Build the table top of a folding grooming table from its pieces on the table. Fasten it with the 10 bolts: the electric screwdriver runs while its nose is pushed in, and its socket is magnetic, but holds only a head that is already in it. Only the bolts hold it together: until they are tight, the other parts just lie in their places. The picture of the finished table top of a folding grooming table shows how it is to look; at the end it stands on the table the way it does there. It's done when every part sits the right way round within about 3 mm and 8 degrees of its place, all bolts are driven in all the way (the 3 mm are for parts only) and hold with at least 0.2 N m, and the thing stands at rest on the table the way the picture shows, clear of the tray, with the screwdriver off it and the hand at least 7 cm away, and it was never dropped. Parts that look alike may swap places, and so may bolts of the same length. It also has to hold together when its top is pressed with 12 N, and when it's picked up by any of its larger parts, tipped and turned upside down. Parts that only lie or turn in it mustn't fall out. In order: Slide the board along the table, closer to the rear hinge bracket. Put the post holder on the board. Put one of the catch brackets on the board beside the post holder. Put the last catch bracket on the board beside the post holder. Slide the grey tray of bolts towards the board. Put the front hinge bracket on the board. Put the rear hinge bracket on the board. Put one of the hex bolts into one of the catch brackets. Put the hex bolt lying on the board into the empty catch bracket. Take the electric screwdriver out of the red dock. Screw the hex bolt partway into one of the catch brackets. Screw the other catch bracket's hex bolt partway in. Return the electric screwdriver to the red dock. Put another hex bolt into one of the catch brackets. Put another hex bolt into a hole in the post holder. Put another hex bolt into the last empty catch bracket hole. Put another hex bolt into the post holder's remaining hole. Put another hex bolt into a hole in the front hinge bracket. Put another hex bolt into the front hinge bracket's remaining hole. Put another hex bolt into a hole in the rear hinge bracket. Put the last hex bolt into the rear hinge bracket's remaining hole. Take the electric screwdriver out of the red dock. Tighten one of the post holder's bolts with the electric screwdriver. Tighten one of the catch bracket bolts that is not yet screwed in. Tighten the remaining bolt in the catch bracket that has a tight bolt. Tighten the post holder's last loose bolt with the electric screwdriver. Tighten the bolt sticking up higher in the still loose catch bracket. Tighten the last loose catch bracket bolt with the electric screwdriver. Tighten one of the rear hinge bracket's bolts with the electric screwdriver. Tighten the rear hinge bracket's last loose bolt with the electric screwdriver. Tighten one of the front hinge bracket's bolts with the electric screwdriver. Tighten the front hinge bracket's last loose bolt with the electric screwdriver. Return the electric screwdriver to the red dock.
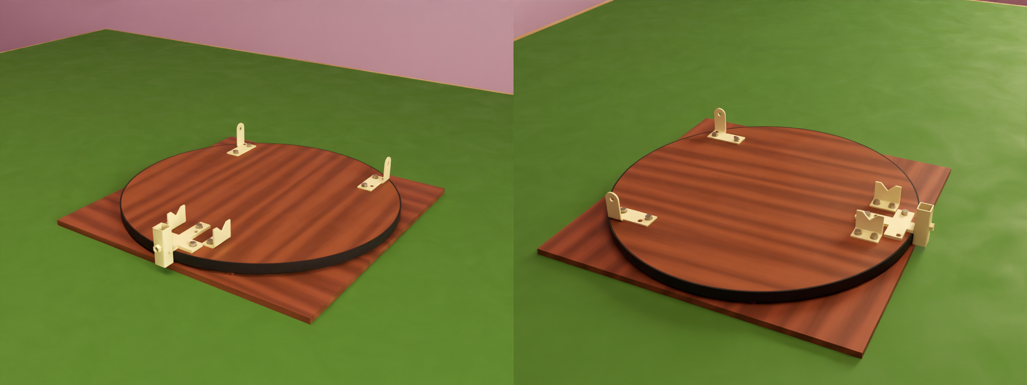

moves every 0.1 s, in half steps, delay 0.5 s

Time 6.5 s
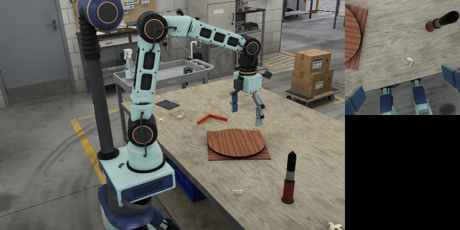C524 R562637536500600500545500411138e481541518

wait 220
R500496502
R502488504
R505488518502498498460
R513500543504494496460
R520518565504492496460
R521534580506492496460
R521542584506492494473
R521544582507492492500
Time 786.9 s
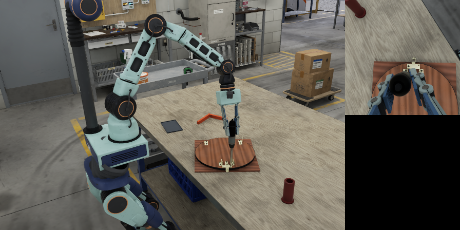C524 R556670575506595470402499478030e478553597

hold
hold
hold
hold
hold
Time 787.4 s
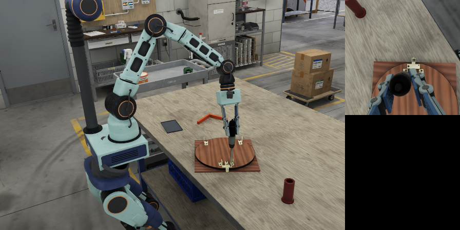C524 R556670575506595470402499478030e478553597

R500500500
R498500500
hold
R498502500
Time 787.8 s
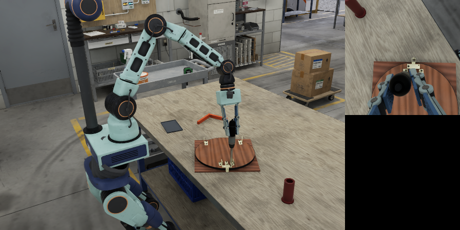C524 R556670575506595469402499478030e478553597

hold
hold
R498502498500494500500
R498502498500488500500
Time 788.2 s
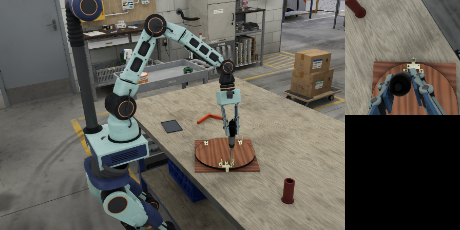C524 R556670575506595469402499478030e478553597

R500500498500478500500
R502500500500470502500
R500500500500466500500
R498500500500464500500
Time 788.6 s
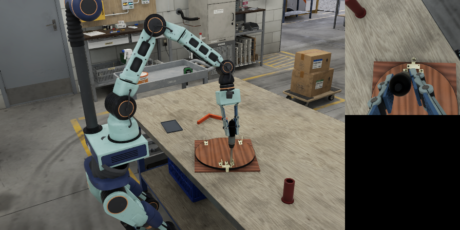C524 R555670575507595469403500478030e478553597

R498500500500466500500
R500500500500476500500
R500500498502502500500
R502500496502526502500
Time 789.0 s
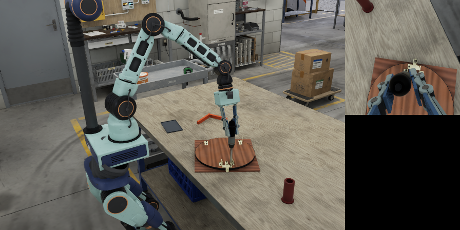C524 R555670575511595471407499463030e476552594

R502500496502536502500
R502500496502538502500
R500500496502536500500
R500500498500536500500
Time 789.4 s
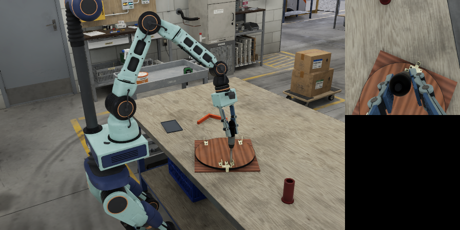C524 R555670575518595475418500442030e473549591

R500500498498538500500
R502500502498538500500
R500500502498536500500
R500500502498536500500
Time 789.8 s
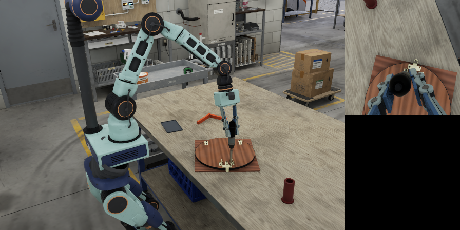C524 R555670574510596473407499463030e476551593

R500500502496536500500
R500500504496530500500
R500500502498508498500
R500500500500484498500
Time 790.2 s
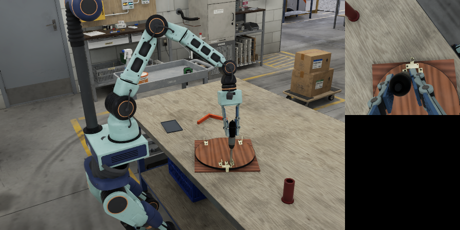C524 R556670574502596471400499490030e480554597

R500500500500468498500
R500500500500464500500
R500500502500464500500
R500500502500468500500
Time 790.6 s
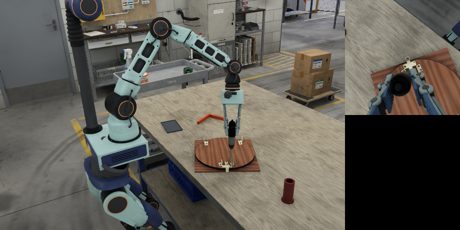C524 R556670575494595470401499516030e484558600

R500500502500476500500
R500500502500484500500
hold
R500500500500498500500
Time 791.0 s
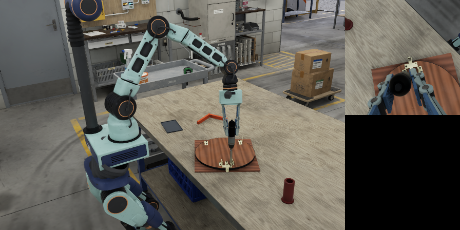C524 R555670575500595469400500497030e481555599

hold
hold
hold
hold
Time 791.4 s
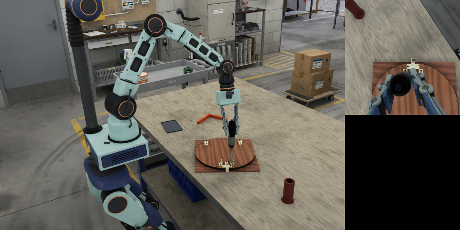C524 R555670575506595469402500479030e478553597

hold
hold
hold
hold
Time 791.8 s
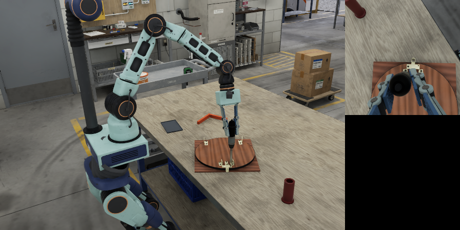C524 R555670575507595469403500478030e478553597

R502500500
hold
R504500502
R504500502
R506500502
hold
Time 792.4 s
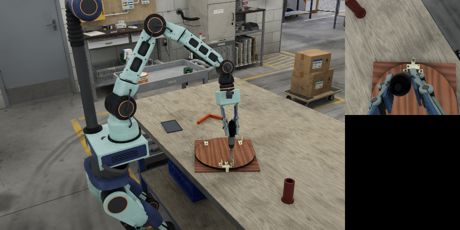C524 R555670575507595469403500478030e478553597

R504500500
R504500500
hold
hold
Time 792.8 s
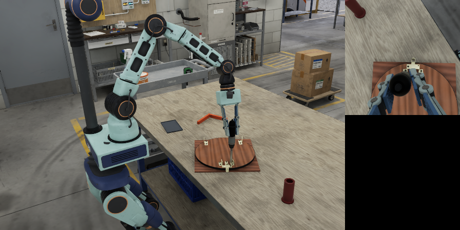C524 R556670575506595469402499478030e478554597

hold
hold
hold
hold
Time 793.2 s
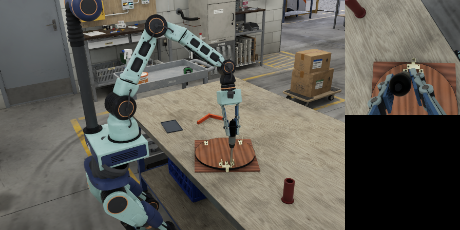C524 R556670575505595469403498478030e479554597

hold
hold
hold
hold
hold
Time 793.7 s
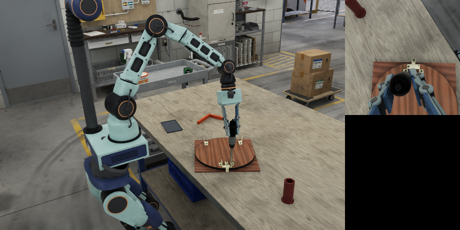C524 R556670575505595469403498478030e479554597

hold
R504498500
hold
R506498502
R506496502
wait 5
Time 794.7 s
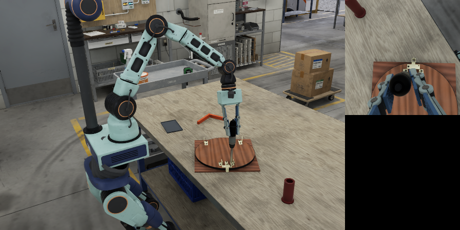C524 R556670575505595469403497478030e479554597

hold
hold
hold
hold
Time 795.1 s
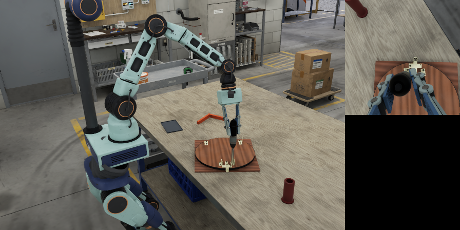C524 R557669575507595470403500478030e479554597

hold
R500494500
R500482500
R498478496
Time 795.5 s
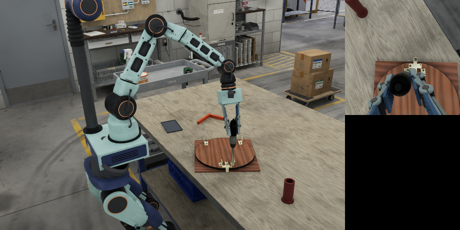C524 R557669575507595470403500478030e479554597

R495482488
R497490486
hold
hold
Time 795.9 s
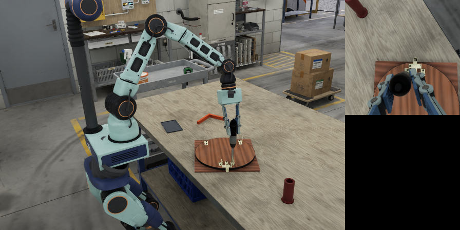C524 R557669575506595469402500478030e479554597

hold
hold
hold
hold
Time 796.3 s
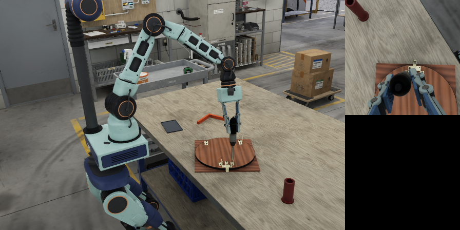C524 R557666573507595470403500478030e477552596

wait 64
R498498502
R497498508
R499502512
R501512508
R502518504
R500516502
R498510500
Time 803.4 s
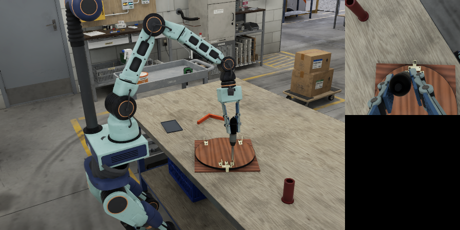C524 R556666573507595469403500478030e477552596

R500506500
R500504500
R500502500
R500506500
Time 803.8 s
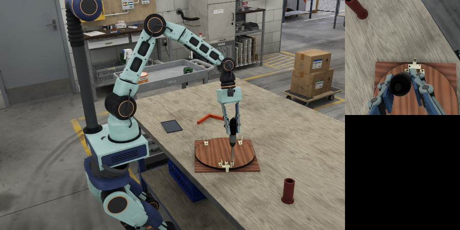C524 R557668575506595469402500478030e478553597

R500508500
R500510500
R500510500
R498510500
